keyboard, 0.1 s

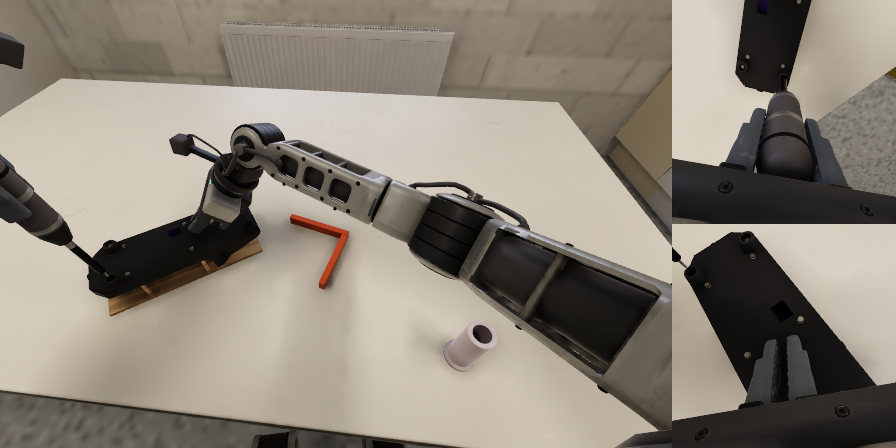R -250 401 338, -67 74 -7, -11 -1 99, 8. L -360 230 230, 0 100 0, 51 0 -86, 35. Base. Head -6 50. Camera 486, 0 77 64, 100 0 0

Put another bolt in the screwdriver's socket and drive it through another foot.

L> f1 x10
